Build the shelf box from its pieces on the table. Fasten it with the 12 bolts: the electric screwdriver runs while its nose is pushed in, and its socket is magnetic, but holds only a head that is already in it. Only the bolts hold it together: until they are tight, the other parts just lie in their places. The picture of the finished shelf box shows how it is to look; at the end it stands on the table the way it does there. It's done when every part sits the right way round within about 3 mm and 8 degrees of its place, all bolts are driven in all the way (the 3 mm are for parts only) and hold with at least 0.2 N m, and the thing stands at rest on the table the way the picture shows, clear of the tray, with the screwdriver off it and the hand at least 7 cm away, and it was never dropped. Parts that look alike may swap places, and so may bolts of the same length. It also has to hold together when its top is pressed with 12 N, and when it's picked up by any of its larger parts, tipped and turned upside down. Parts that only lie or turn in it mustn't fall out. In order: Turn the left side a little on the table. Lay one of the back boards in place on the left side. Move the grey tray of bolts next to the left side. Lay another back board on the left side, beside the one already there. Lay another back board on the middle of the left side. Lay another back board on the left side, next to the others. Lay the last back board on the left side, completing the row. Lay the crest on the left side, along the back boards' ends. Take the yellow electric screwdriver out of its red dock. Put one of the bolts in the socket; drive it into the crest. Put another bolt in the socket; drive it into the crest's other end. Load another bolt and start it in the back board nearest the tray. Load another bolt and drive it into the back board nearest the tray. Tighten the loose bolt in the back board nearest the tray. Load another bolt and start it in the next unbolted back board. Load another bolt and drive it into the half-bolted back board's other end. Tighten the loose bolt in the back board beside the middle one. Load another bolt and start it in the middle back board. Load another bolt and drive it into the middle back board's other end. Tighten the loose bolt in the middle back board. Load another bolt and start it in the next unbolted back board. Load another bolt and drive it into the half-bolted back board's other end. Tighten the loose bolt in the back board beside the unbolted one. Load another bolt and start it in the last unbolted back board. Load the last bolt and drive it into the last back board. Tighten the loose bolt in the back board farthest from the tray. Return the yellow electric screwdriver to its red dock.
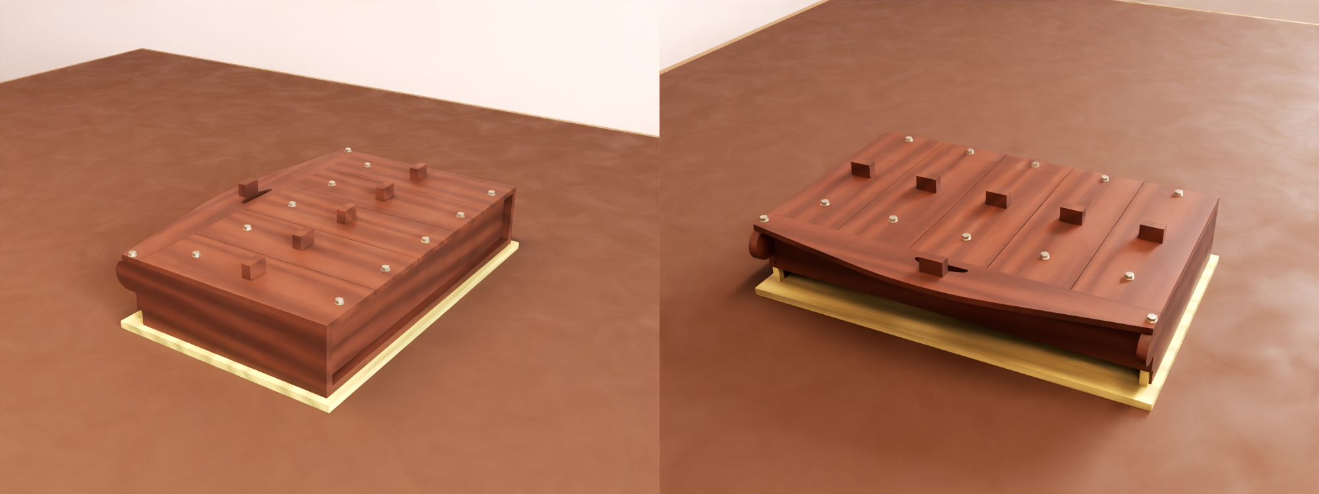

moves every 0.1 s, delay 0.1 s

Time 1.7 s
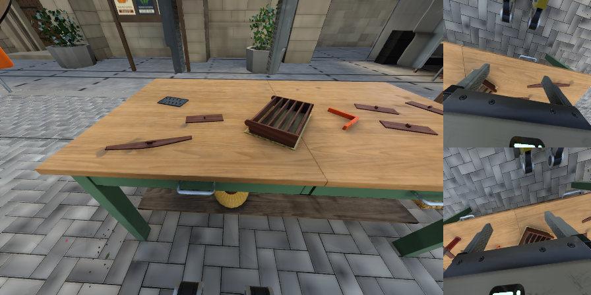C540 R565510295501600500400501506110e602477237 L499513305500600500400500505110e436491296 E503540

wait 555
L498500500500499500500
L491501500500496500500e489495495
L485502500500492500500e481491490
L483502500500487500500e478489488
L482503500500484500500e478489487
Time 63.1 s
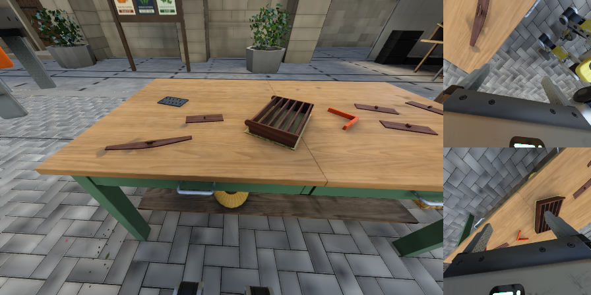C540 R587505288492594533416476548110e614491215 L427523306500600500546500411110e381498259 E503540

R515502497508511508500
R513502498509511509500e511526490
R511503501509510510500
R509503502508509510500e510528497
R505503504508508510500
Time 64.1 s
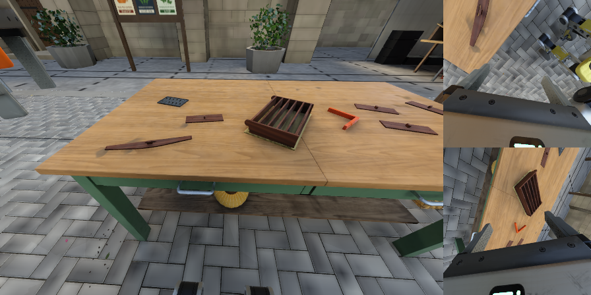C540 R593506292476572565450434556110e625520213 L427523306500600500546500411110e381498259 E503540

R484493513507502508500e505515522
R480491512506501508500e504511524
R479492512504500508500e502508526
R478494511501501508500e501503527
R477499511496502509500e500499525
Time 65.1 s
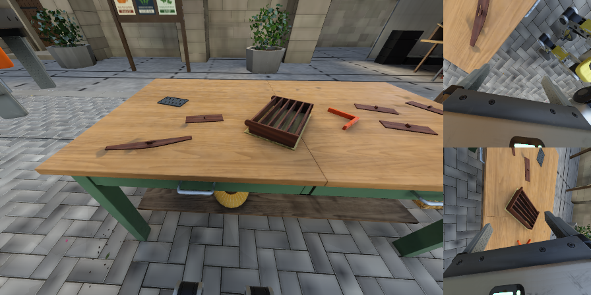C540 R573507303462571560479430568110e627525238 L427523306499600500546500411110e381497259 E503540

R492518502480509503500e496486513
R493517501481510501500e496486510
R495516500482511500500e495486509
R497513499484511499500e495485508
R499511498485512498500e495484506
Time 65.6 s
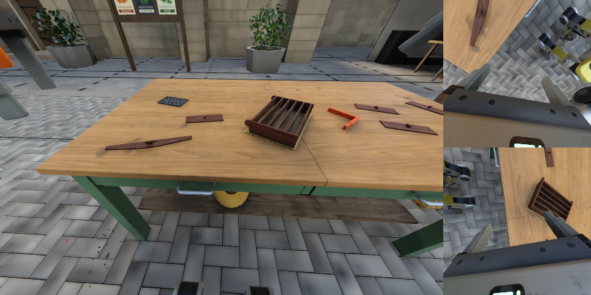C541 R569517303468587537497459591110e625518245 L427523306500600500546500411110e381498259 E503540

R501510497486513496500e494484504
R502509496486513496500e494484503
R504508496487513496500e494485502
R505506496489513496500e495485501
R506505496491513495500e495486500
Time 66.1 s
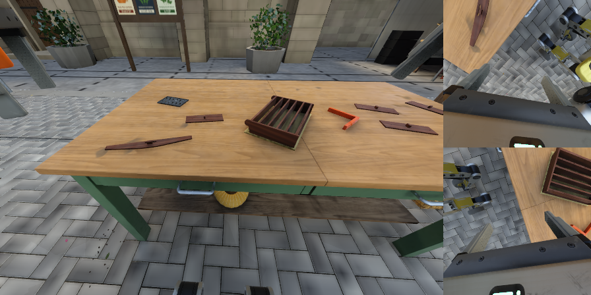C540 R570521301481596520518484597110e622509247 L427523306499600500546500411110e381497259 E503540

R507504496491513495500e495487499
R507504496492512495500e495488498
R507502496493511496500
R506501496494511496500e496490497
R507501496495510496500
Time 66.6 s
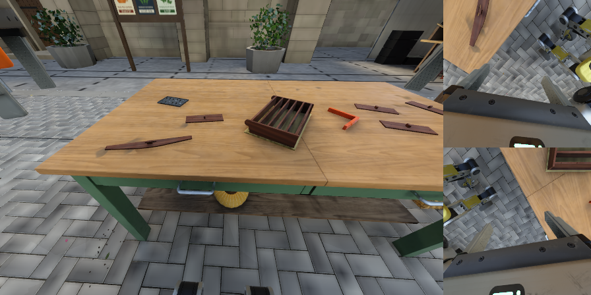C540 R573523299492599508539496592110e619502247 L427523306500600500546500411110e381498259 E503540

R506500496496509496500e497491496
R505500497496508497500
R504500497497506498500e498494497
R504501498498505498500
R503500498499504498500
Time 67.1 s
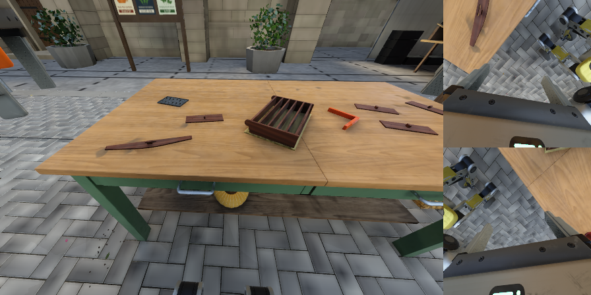C540 R576523297499600501553500585110e617498245 L427523306500600500546500411110e381498259 E503540

R502500499499502499500
hold
hold
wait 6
R499501503500499500500
R497504508500495500500
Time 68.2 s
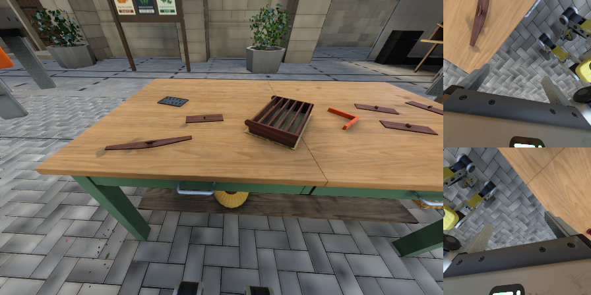C540 R577523297500600500555500584110e617498245 L427523306500600500546500411110e381498259 E503540

R495506513500491500500
R494508515500487500500e495495509
R494509517500484500500
R495510518500483500500
R495511519500482500460
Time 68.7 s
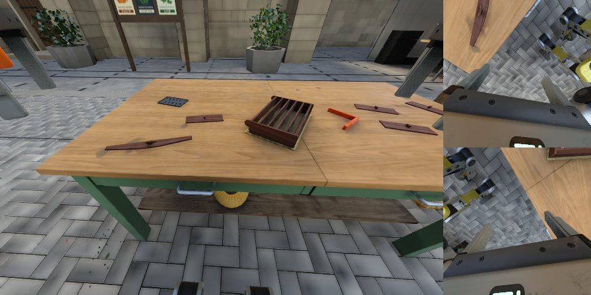C540 R574527304500600500538500592110e615496250 L427523306500600500545500411110e381498259 E503540

R494511519500482500460
R494511518500483500460
R493512518501483500486
R494512518501482500500
R494512518500482500500
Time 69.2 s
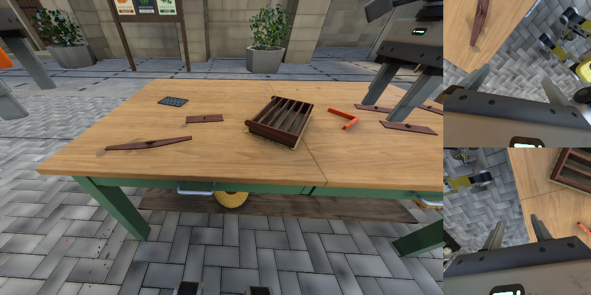C540 R571533314501600500506500600056e612497258 L427523306499600500546500411110e381498259 E503540

R494512518500482500500e492500513
R494513518500483500500
R495513518500483500500
R496513517500482501500
R496514516501482501500
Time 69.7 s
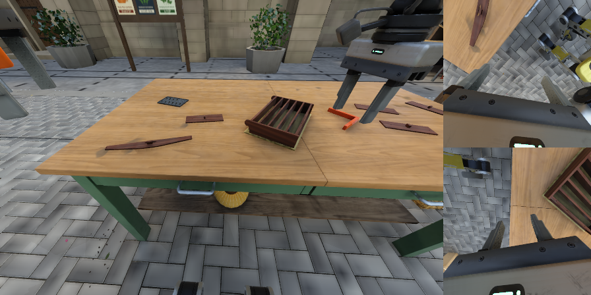C540 R569540324501600499472501596056e608498266 L427523306499600500546500411110e381498259 E503540

R495515516501483500500
R494515516500483500500
R495516515500482500500
R496516514500482500500
R496516513500482500500e493504510
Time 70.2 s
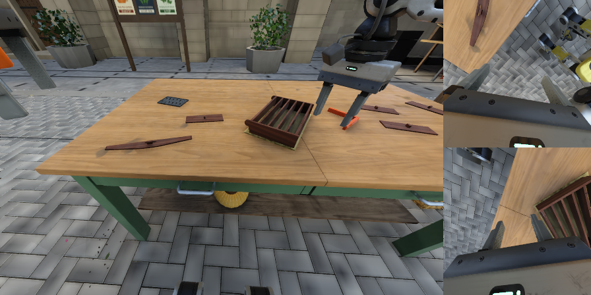C540 R566548332500600499442501581056e605502273 L427523306500600500546500411110e381498259 E503540

R496517511500483500500
R496518509501484500500
R498517507501488500500
R499514504500492500500
R499510502500496500500
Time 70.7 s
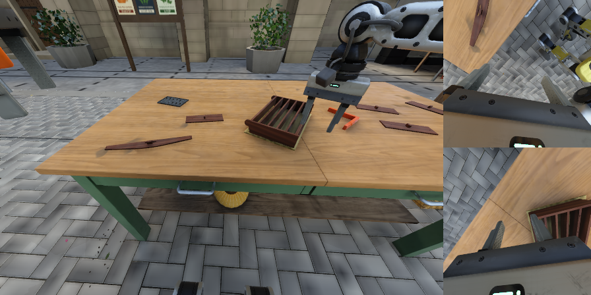C540 R564557338501600500420501560056e602505278 L427523306499600500546500411110e381498259 E503540

hold
hold
hold
hold
hold
B506500500
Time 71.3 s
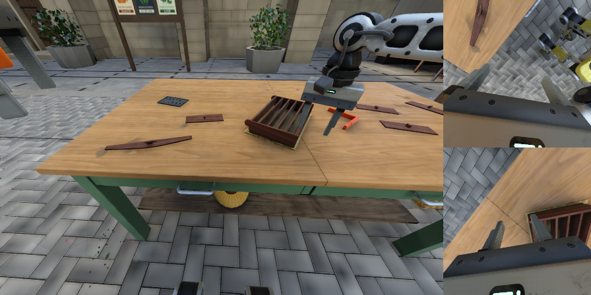C540 R564560339501600500418501557056e602506278 L427523306500600500546500411110e381498259 E503540

B518500500
B532500501
L499501501 B545500501
R499501501 B554500502
B559500502
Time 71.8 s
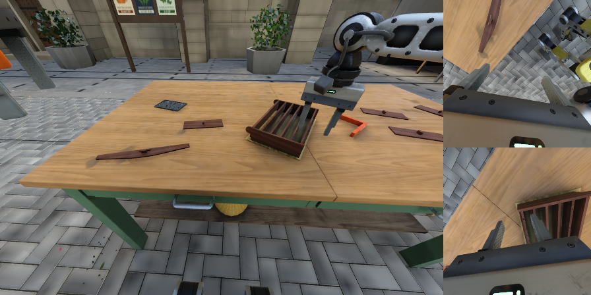C540 R564560339501600500418500557056e602506275 L426523306500600500546501411110e381498256 E503540

B561500502
B560500501
B555500501
B547500501
B536500501
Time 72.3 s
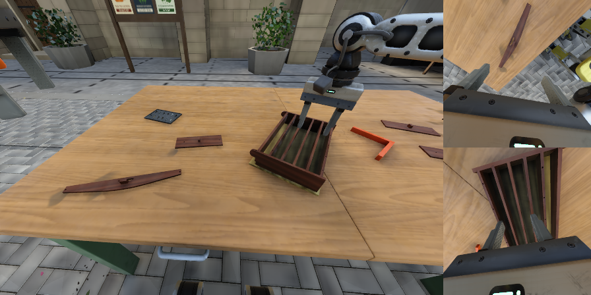C541 R564560339501600500418501557056e602506276 L426523306499600500546500411110e381498256 E503540

B523500501
B510500500
R501499499 L501499499
R501499499
hold
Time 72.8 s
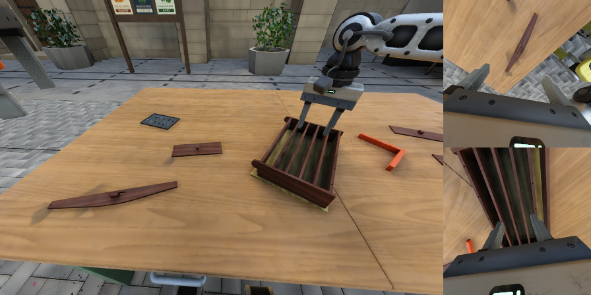C540 R564560339501600500418501557056e602506279 L427523306499600500545500411110e381498259 E503540

hold
hold
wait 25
R501505500
R503513500
R504518500500501500500
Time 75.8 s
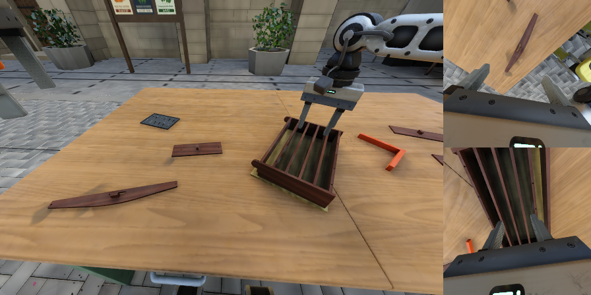C540 R564561339501600500418501557056e603507278 L427523306500600500546500411110e381498259 E503540

R503519500
R502513500
R501506500
hold
hold
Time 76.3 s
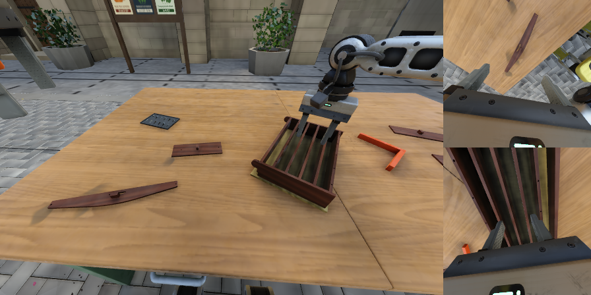C540 R566568339501600500419501558056e604510278 L427523306500600500546500411110e381498259 E503540

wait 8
R499503500
R498510501
R497516502
R498518502
R499517501
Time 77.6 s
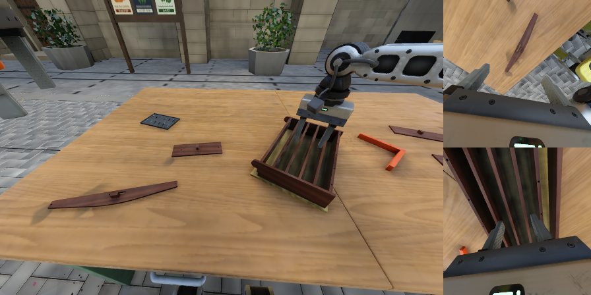C540 R565572339501600500419501558056e604511279 L427523306500600500546500411110e381498259 E503540

R500515500
R500511500
R500505500
hold
R500500500500500500460
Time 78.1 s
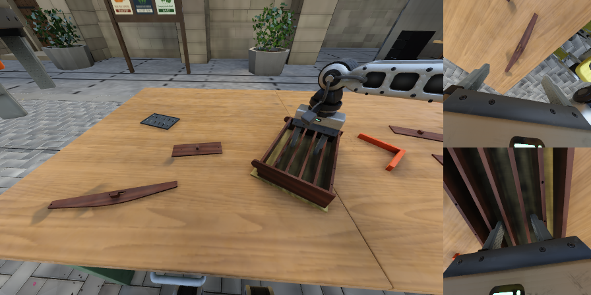C540 R565578339501600500418501558056e604514280 L427523306500600500546500411110e381498259 E503540

R500500500500500500460
R500500500500500500460
R500500500500500500490
R500500500500500500490
R500500500500500500490
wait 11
R500500499500502500500
R500500498500503500500
R500500497500505500500
